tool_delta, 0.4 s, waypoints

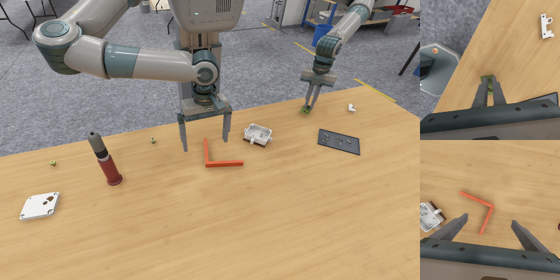R -13 502 519, 0 100 0, -95 0 -32, 128. L 449 559 816, 3 100 -2, 85 -4 -53, 13. Base. Camera 589, 0 69 73, 100 0 0

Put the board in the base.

R500500500500500500500 L444477451508501467488 B500500500
